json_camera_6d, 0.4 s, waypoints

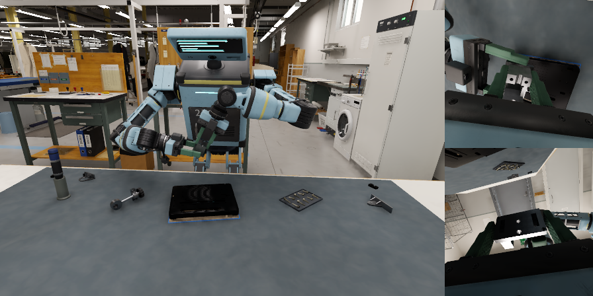R -90 9 947, 98 21 0, 7 -33 94, 81. L -77 -19 964, -45 83 33, 89 44 9, 36. Base. Camera 1271, 1 -94 -33
{"right": {"position": [-0.090, 0.009, 0.947], "rotation": [-0.199, 0.919, 0.341, 0.070, -0.334, 0.940], "gripper": 0.081}, "left": {"position": [-0.077, -0.019, 0.964], "rotation": [0.069, -0.336, 0.939, 0.891, 0.444, 0.093], "gripper": 0.036}, "base": [0.000, 0.000, 0.000]}

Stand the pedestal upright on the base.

{"right": {"position": [-0.092, 0.009, 0.947], "rotation": [-0.202, 0.918, 0.341, 0.072, -0.334, 0.940], "gripper": 0.087}, "left": {"position": [-0.078, -0.020, 0.963], "rotation": [0.069, -0.335, 0.940, 0.890, 0.446, 0.094], "gripper": 0.026}, "base": [0.000, 0.000, 0.000]}
